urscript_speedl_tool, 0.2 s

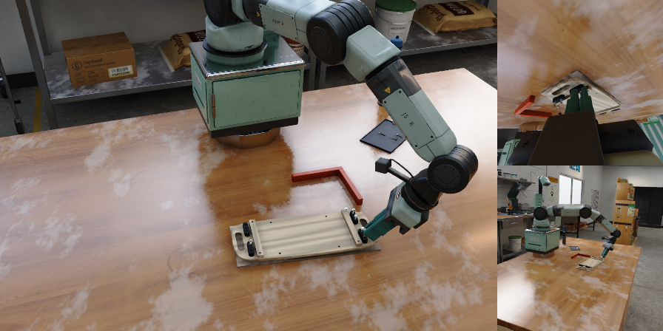R 260 731 766, -48 86 18, -36 0 -93, 6. Camera 1541, 0 59 81, 100 0 0

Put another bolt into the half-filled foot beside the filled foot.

speedl(in_tool([0.006, -0.003, -0.003, 0.00, 0.00, 0.00]), a=5)
rq_move(245)
